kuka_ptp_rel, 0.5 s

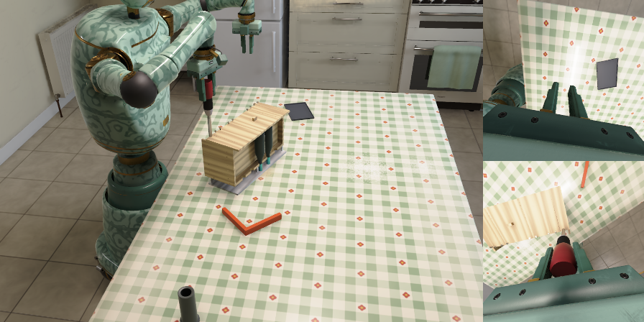R joints 114 52 -78 123 -117 132 50, 388 -212 1086, 0 0 -100, -40 -92 0, 36. L joints 94 79 -70 121 143 -129 -7, 397 375 1013, 0 0 -100, 100 -9 0, 20. Torso joints 274. Base. Camera 793 -1544 1723, -19 82 -54, 98 20 -4

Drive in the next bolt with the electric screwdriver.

R: GRIP(26.1)
